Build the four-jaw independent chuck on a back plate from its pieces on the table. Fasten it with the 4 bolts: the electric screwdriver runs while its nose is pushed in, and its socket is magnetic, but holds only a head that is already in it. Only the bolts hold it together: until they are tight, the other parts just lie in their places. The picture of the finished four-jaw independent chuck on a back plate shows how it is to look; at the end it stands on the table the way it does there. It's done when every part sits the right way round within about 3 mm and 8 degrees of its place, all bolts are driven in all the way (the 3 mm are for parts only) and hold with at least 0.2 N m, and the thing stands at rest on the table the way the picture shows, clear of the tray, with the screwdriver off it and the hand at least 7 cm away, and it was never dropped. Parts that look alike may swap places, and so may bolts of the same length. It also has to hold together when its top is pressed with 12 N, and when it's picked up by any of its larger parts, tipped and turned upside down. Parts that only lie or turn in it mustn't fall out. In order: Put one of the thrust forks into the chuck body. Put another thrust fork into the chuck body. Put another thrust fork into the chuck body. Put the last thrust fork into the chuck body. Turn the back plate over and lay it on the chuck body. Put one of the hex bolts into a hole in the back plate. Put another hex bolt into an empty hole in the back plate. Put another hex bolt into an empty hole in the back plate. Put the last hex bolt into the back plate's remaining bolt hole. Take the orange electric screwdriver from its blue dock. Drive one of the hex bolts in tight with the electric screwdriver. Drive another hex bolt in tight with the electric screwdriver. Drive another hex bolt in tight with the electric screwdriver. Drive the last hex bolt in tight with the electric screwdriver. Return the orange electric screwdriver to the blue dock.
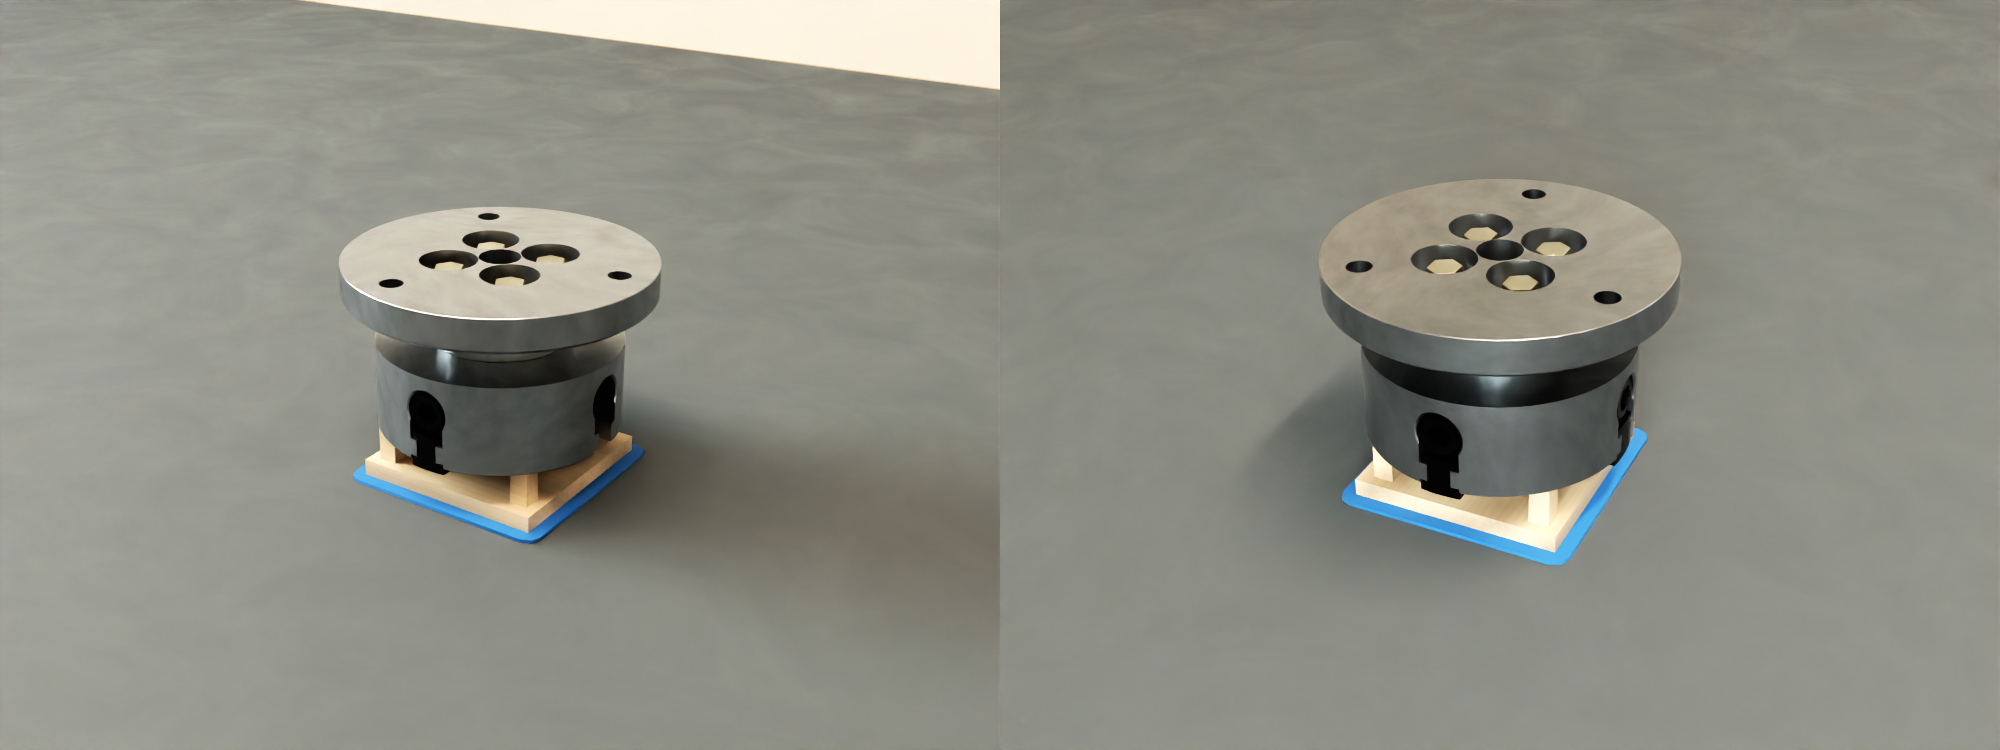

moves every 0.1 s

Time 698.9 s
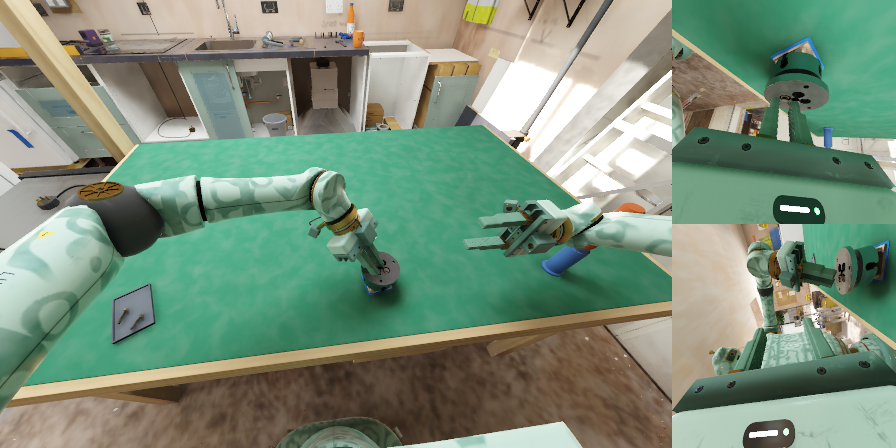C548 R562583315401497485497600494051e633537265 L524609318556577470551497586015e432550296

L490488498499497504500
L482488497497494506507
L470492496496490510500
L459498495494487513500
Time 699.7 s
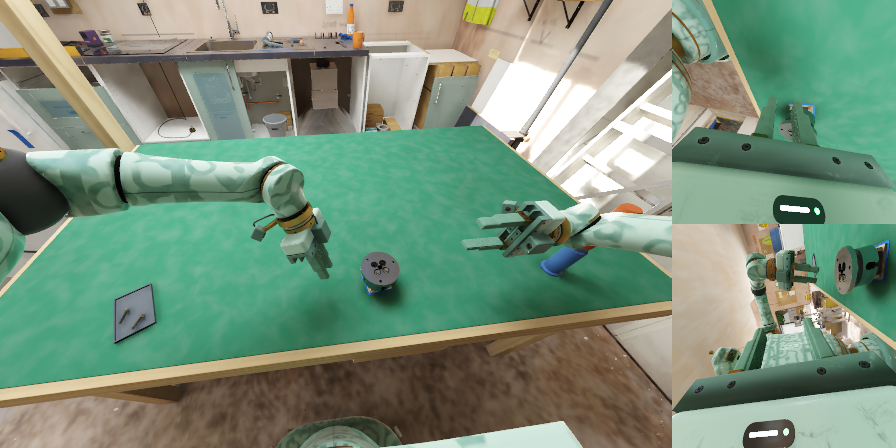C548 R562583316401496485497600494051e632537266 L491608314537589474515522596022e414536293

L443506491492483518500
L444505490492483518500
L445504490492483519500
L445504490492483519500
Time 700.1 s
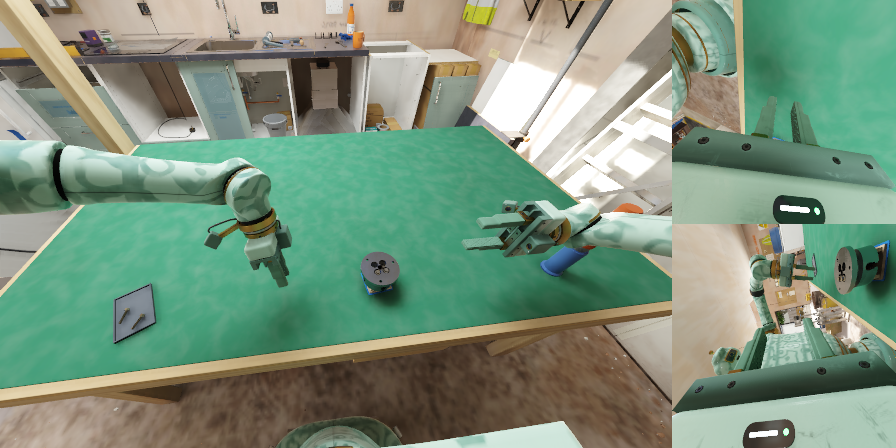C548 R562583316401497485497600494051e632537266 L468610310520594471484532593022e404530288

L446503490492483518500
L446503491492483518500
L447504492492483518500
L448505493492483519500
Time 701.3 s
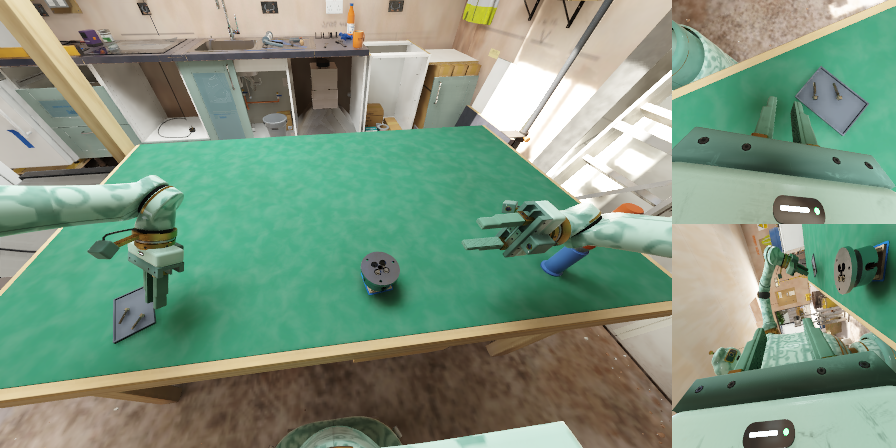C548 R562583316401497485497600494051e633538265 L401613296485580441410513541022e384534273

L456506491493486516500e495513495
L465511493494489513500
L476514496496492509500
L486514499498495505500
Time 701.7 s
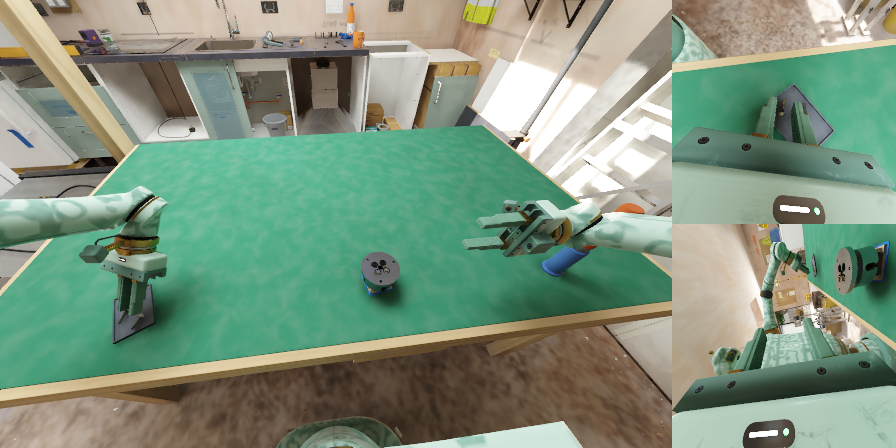C548 R562583316401497485497600494051e633538265 L388617294482572433403500526022e383538272

L495513499
L499509499500500501500
hold
hold
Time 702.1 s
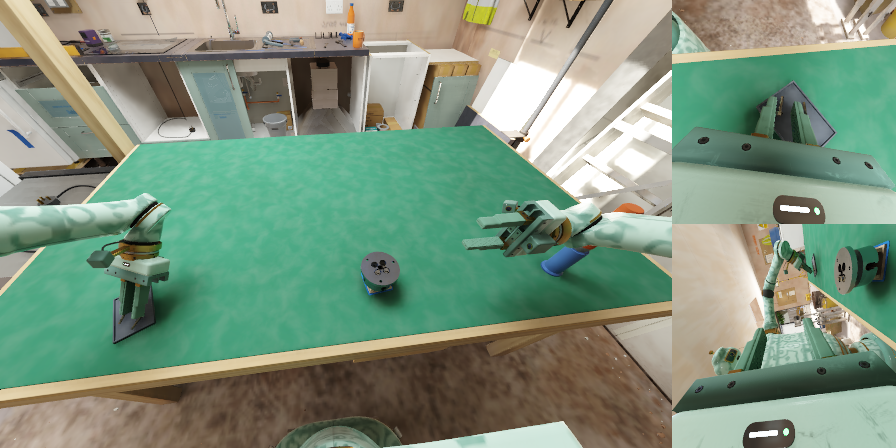C548 R562583316401497485497600494051e633538265 L387620294482572433403499525022e384541273

hold
L500500500
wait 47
L500500499500500500492
L501502499500501500500
L501504499
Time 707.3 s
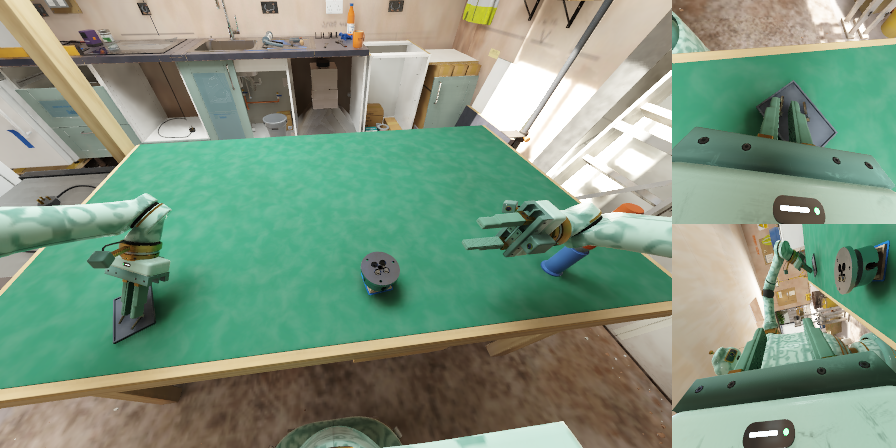C548 R562583316401497485497600494051e633538265 L387621294481572433403499526014e384542273

L500505499500501500500
L500505499
L500504499
L500503500
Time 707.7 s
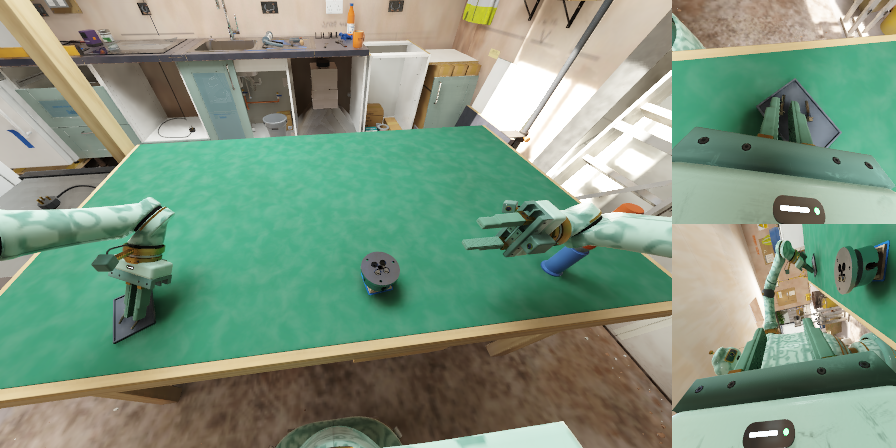C548 R562583316401497485497600494051e633538265 L387623293481572433404499527014e385543274

L500504500
L500505499
L500505499
L500505499
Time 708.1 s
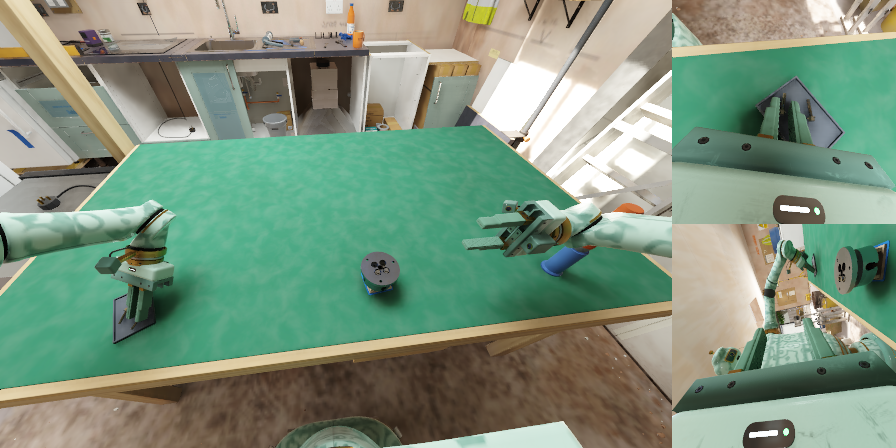C548 R562583316401497485497600494051e633538265 L387624293481572433404499527014e385544274

L500505500
L500504500
L500500500
hold
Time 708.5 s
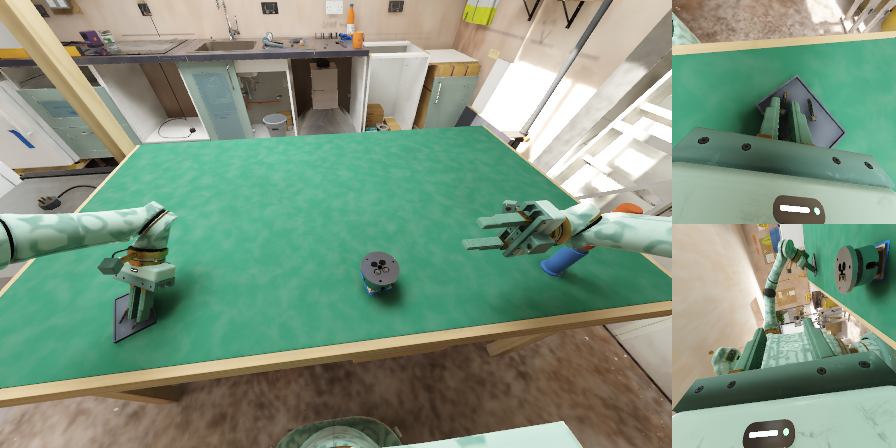C548 R562583316401497485497600495051e632538265 L387625294481572433404499527014e386545275

hold
hold
hold
hold
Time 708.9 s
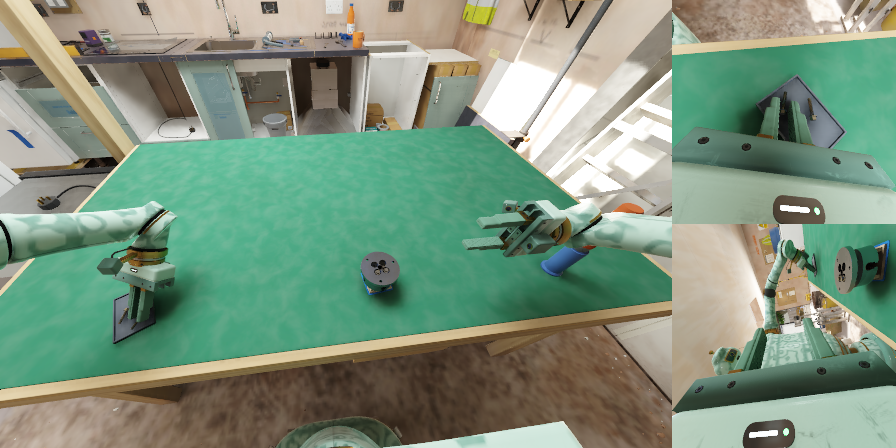C548 R562583316401497485497600494051e633538265 L387625293481572433404499527014e385545274

L499500499500500500486
hold
hold
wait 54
L500498499
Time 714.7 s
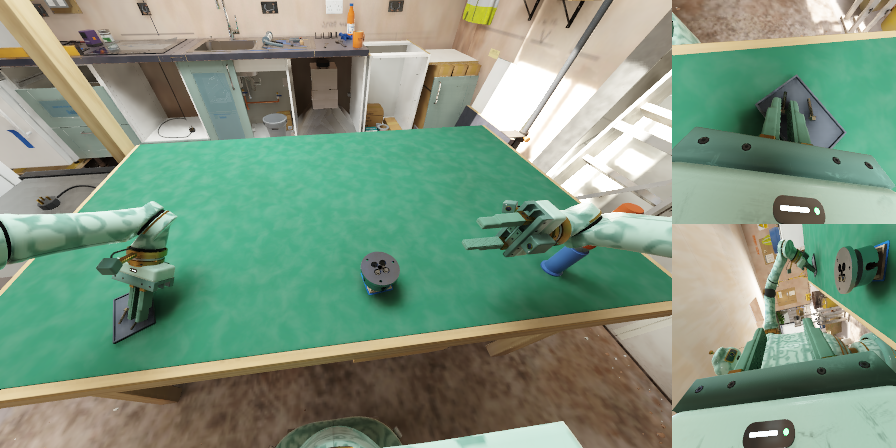C548 R562583316401497485497600494051e633538265 L387625293481572433404499527011e385545274

L500494499
L502489500501501500500
L507484501502502498500
L514481502502503496500
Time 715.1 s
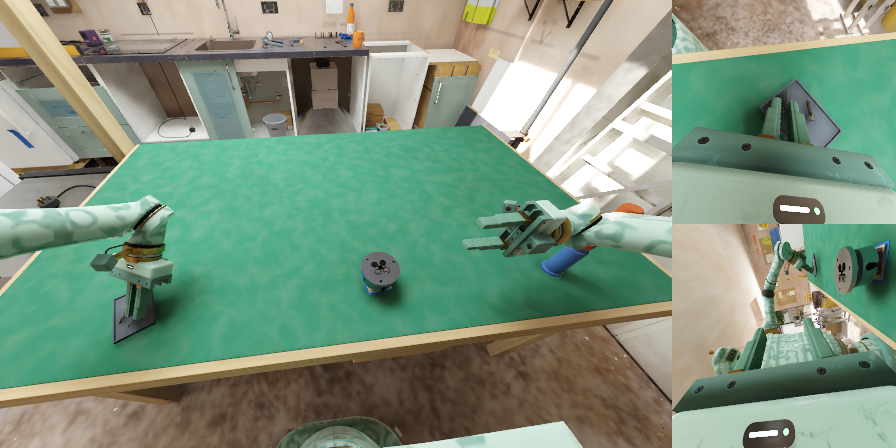C548 R562583316401497485497600494051e633538265 L389620294481573435404500529011e384542273

L524480504504506493500
L534481507506508491500
L544483509507510488500
L550485510508512486500
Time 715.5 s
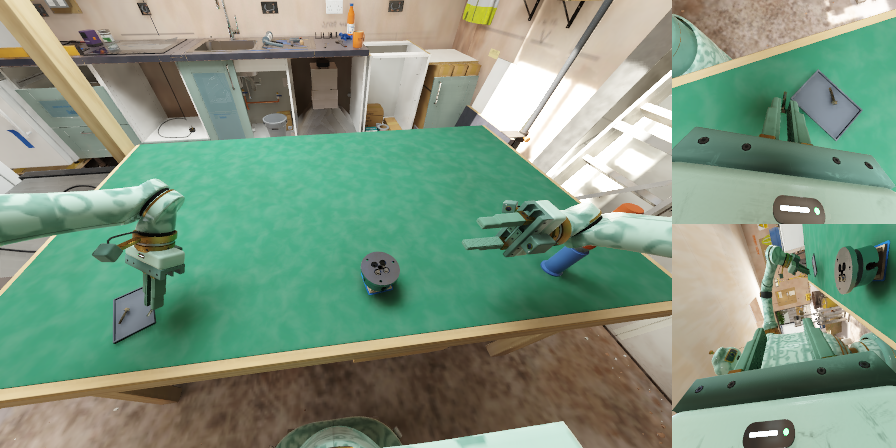C548 R562583316401497485497600494051e633538265 L404613297484581444409510541011e383537272

L552489511509513485500
L552490512509512485500
L552491512509512484500
L553490511509513484500
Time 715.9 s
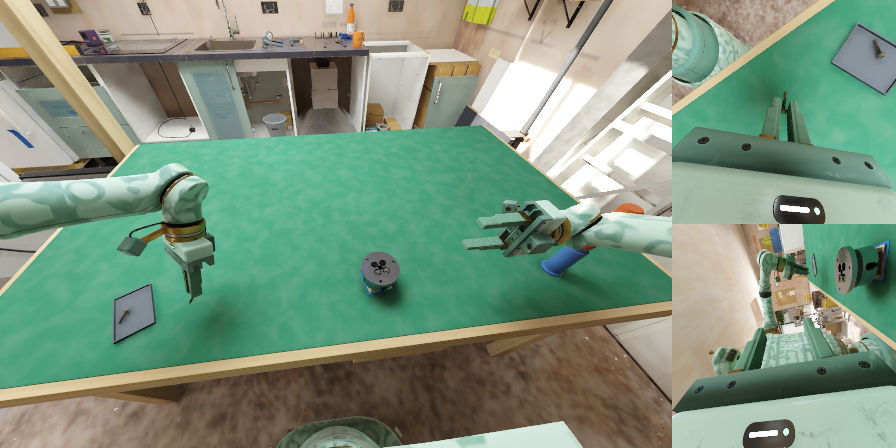C548 R562583316401497485497600494051e633538265 L425610303493590457422522559011e386537275

L553490510510513484500
L553490510510513485500
L554491511510513484500
L555491512509513484500
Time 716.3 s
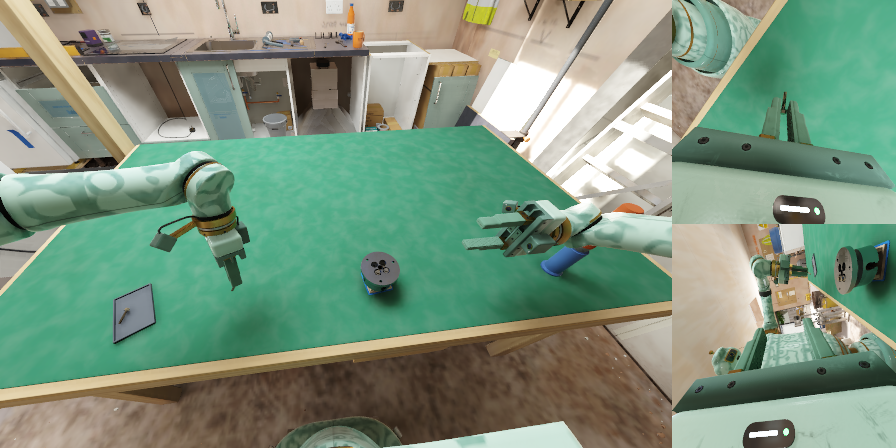C548 R562583316401497485497600494051e633538265 L447606308506595471440527576011e390539279

L555491512509513484500
L555491511510513484500e518506513
L554490510510512484500
L555490510510513484500
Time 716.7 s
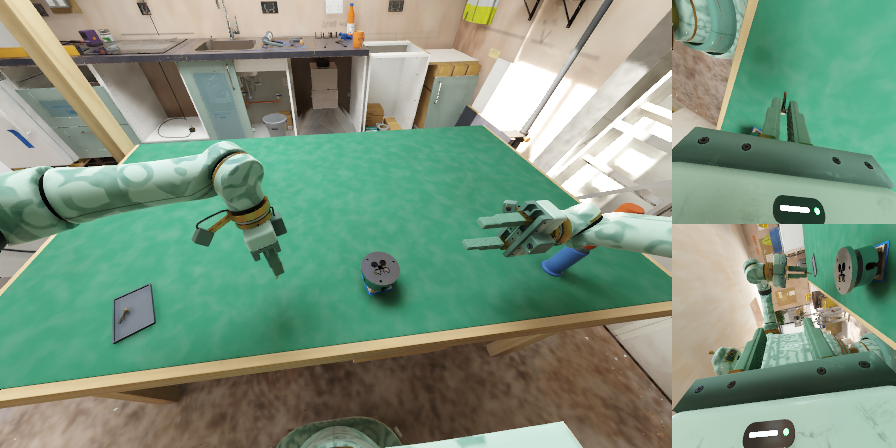C548 R562583316401497485497600494051e633538265 L470602313522596481462527588011e398542285

L553493512510513484500
L553495513510513484500
L555496512510513484500
L558497510510513484500
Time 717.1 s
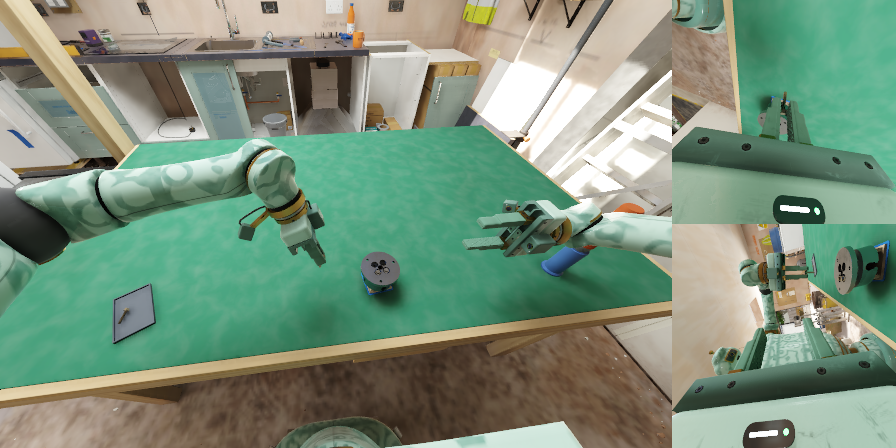C548 R562583316401497485497600494051e633538265 L493600318539591487485520597011e408547290

L558497509510513484500
L556497510510513484500
L552501510509512485500
L547505509508510487500
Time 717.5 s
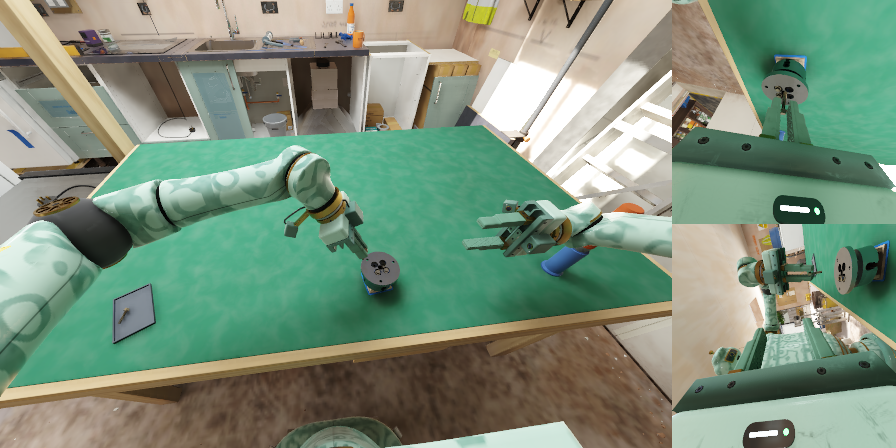C548 R562583316401497485497600494051e633538265 L516600322556583490506508599011e421553293

L537508507507507489500
L526510504505505492500
L514511501503503496500
L506509500
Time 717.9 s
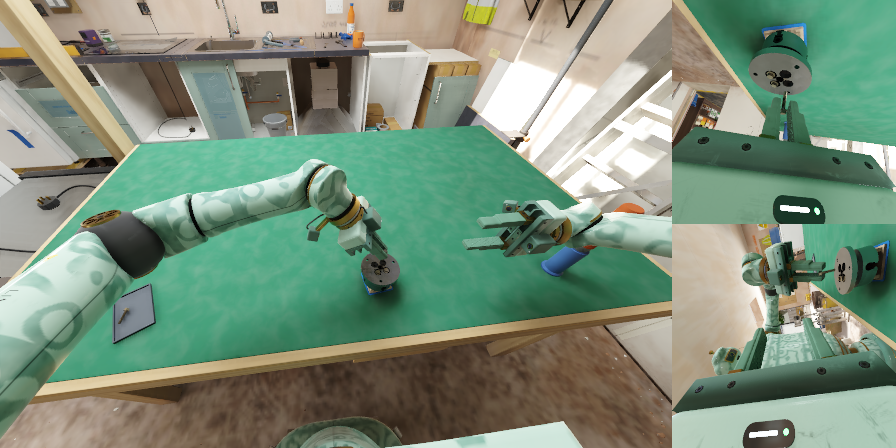C548 R562583316401497485497600494051e633538265 L526603324562578490514501599011e429559294

L501505500
hold
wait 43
L500501500
L500503500501500499500
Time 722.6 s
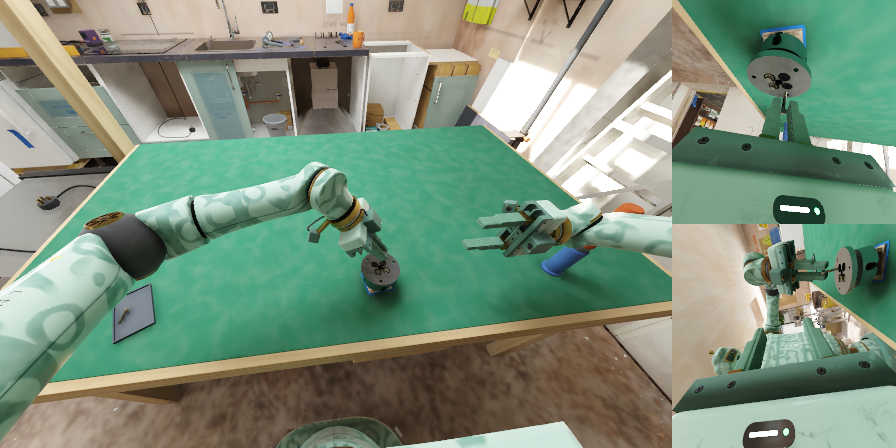C548 R562583316401497485497600494051e633538265 L526604324562578491513501599011e429560293

L500505500
L500506500
L500506500
L500506500
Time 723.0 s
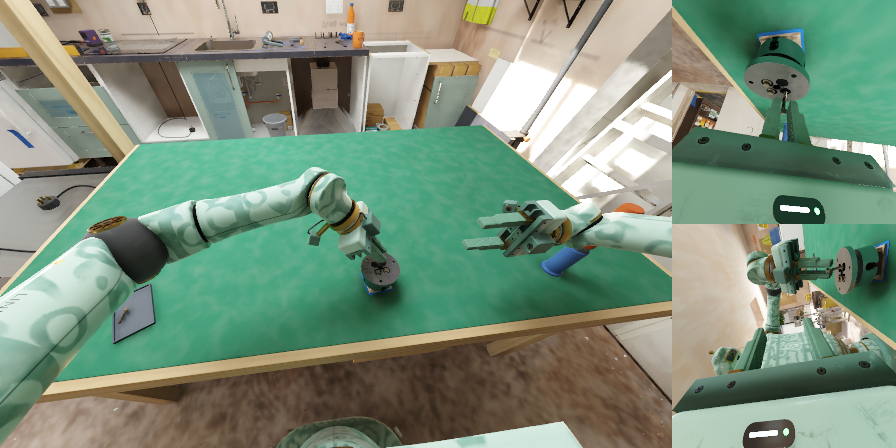C548 R562583316401497485497600494051e633538265 L526607324563577491513501599011e429562293

L500505499
L500505499
L501505500
L501505500
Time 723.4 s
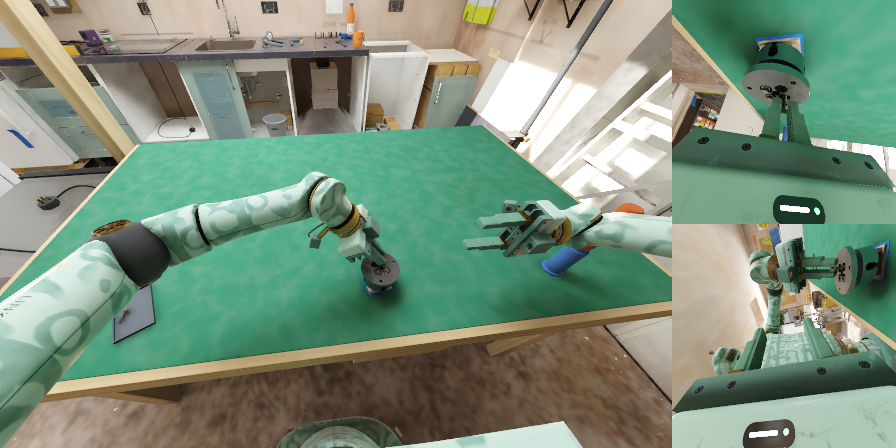C548 R562583316401497485497600494051e633538265 L526609324563577491514501599011e430563293

L501504500501500500500
L501503499
hold
hold
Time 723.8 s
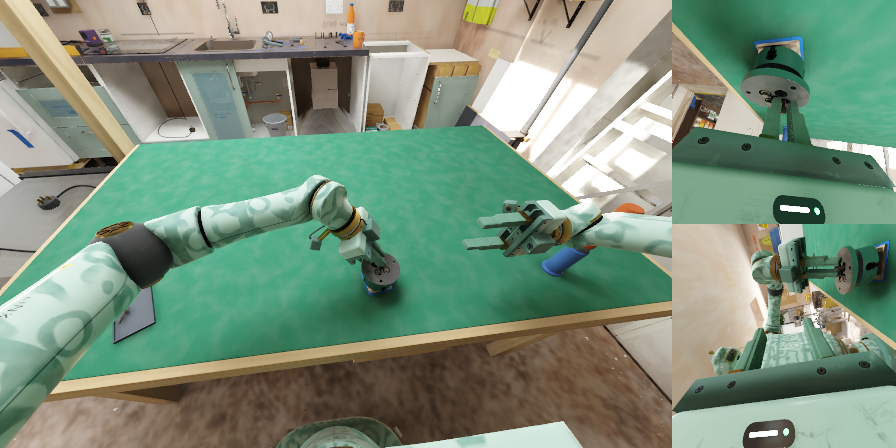C548 R562583316401497485497600494051e633538265 L527611324563578492514500599011e430564292

hold
hold
L500499500500500500514
L500499500500500500504
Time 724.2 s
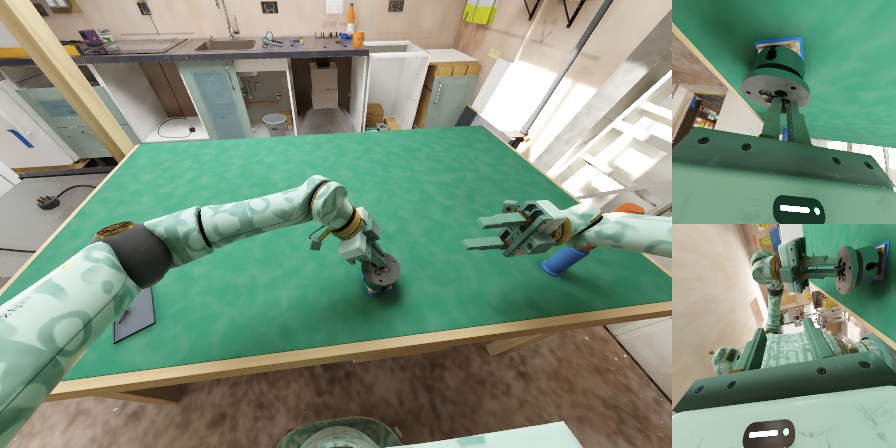C548 R562583316401497485497600494051e633538265 L527611324562578492514500599019e430564292

hold
hold
hold
hold
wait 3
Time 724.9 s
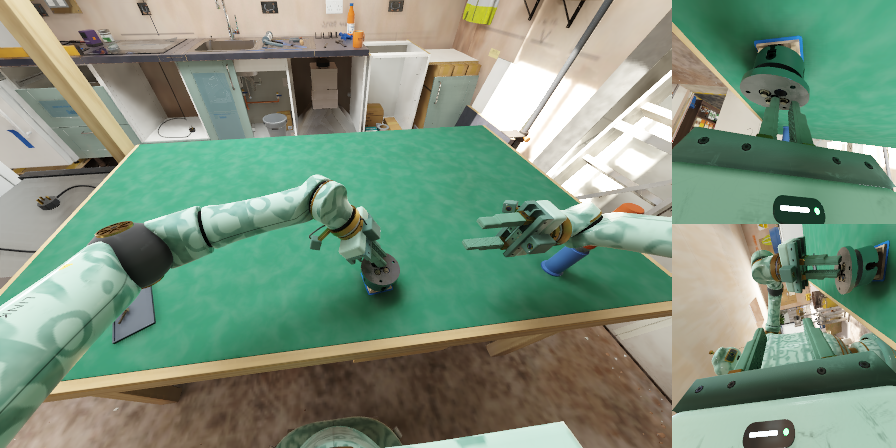C548 R562583316401497485497600494051e633538265 L527611324562578492514500599015e430564292

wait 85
L500497499
L499494499
L494491499499499501500
L487490499497497503507
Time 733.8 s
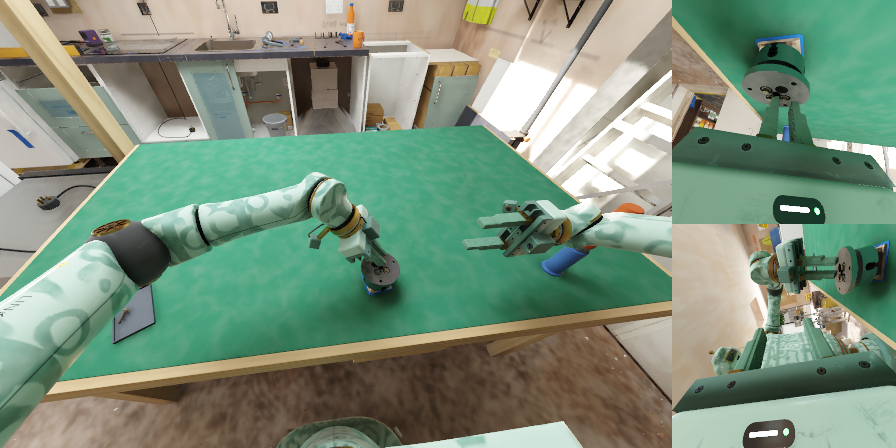C548 R562583316401497485497600494051e633538265 L526609324562578492513500599015e429562293

L477490498495494505500
L466493496493491508500
L456498494491489511500
L449503493490487512500
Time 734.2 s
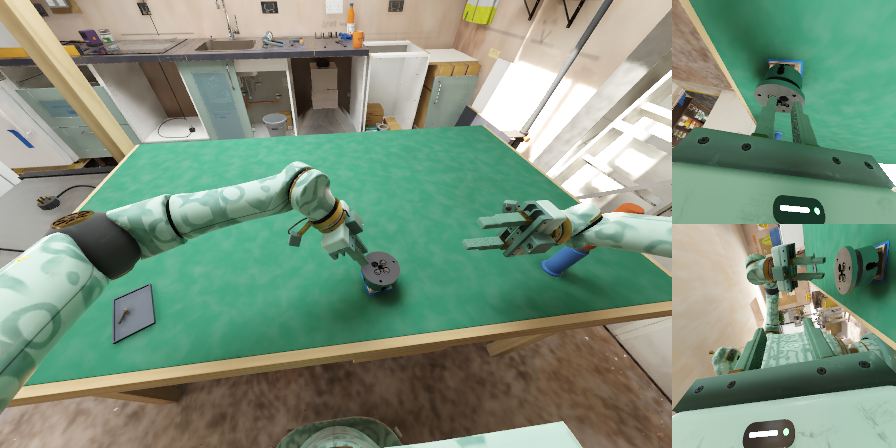C548 R562583316401497485497600494051e633538265 L512606322555583491501510599022e420558292

L445505492489486513500
L444505491489486513500
L444505491488486514500
L443506490488486514500
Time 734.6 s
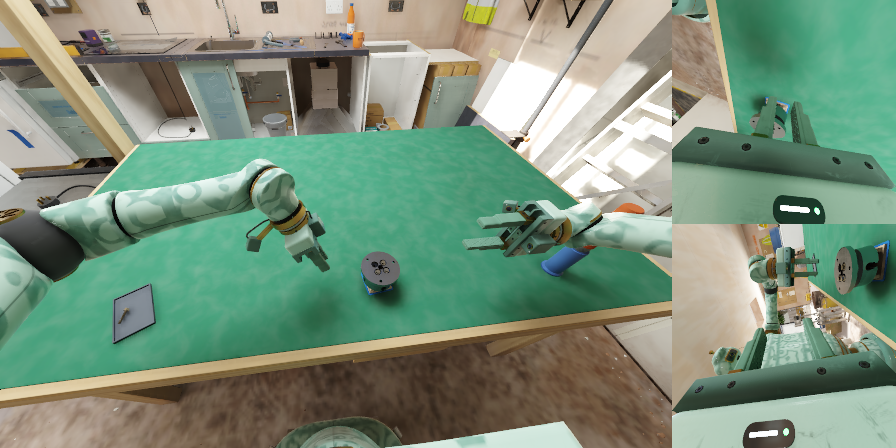C548 R562583316401497485497600494051e633538265 L492608319543590489480522596022e407553288

L444507489488486514500e473486488
L444507489489486514500
L444505488488486514500
L443503487488486514500
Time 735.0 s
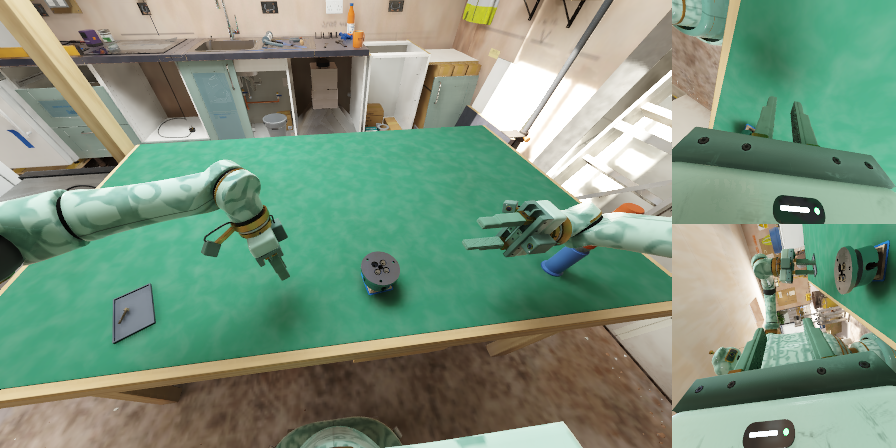C548 R562583316401497485497600494051e633538265 L469611315528594481457530585022e396548282

L444502487489486513500
L445502488489486513500
L447503489488485514500
L447503490488485514500
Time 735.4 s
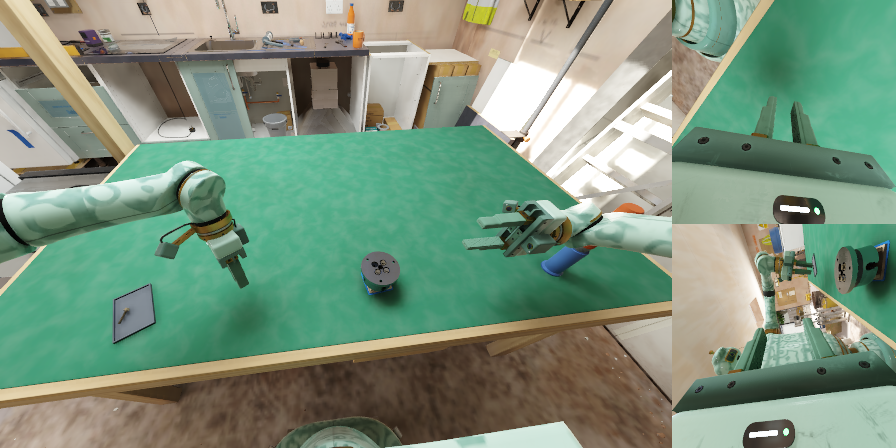C548 R562583316401497485497600494051e633538265 L443612309515594469432532566022e387544276

L447503491488486514500
L446503493489486514500
L445503493489486514500
L444502492489486514500
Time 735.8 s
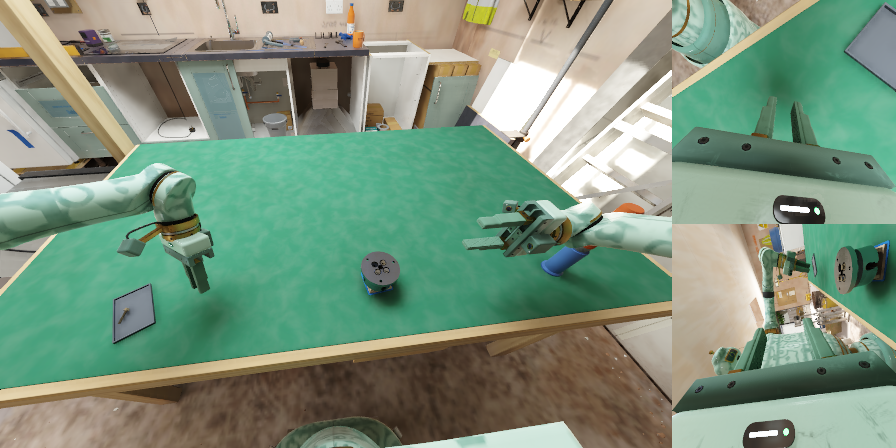C548 R562583316401497485497600494051e633538265 L424613305506591458417528548022e383541272

L444502490488486514500
L444503489488486514500
L445504489489486514500
L446502491489486514500
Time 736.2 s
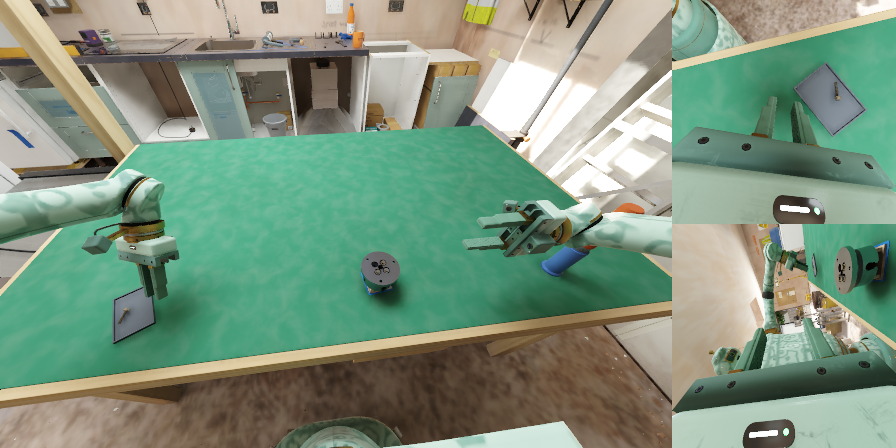C548 R562583316401497485497600494051e633538265 L398613300499582443404515523022e381540269

L450503493490487513500
L456508494491489511500
L467513494493492509500
L478515494495494506500
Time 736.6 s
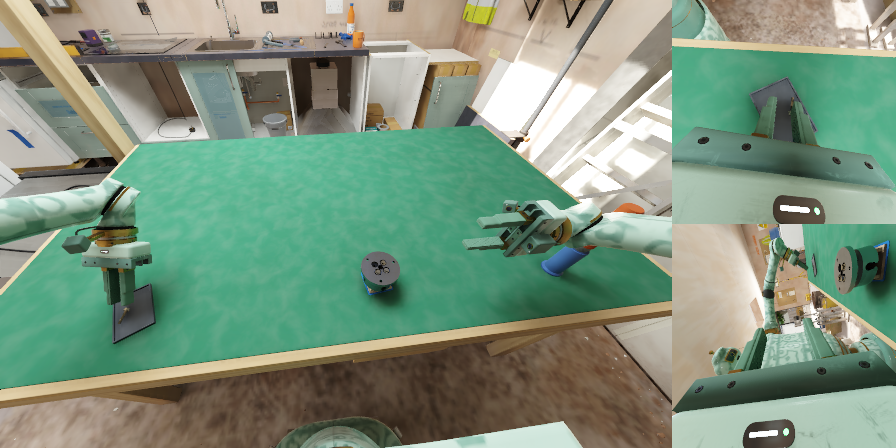C548 R562583316401497485497600494051e633538265 L381616297498574433400502505022e383542272

L487514495497497504500
L494512498
L499508500
hold
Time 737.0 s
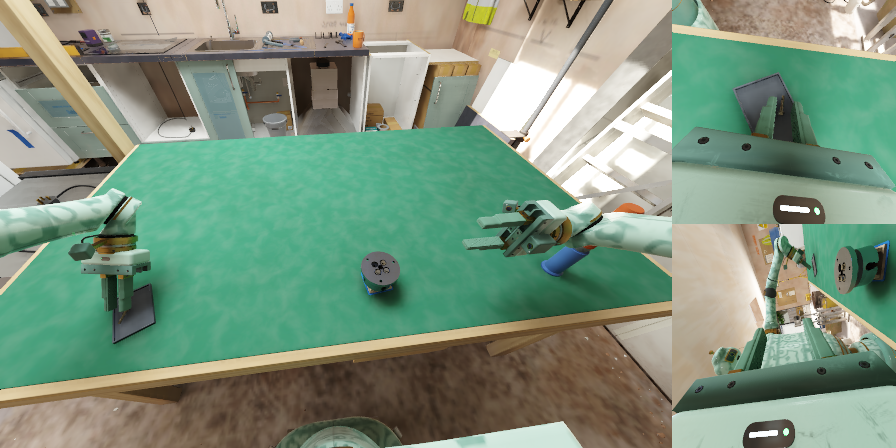C548 R562583316401497485497600494051e633538265 L377621296498572430400499503022e385546273

hold
hold
hold
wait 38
L499500499500499500492
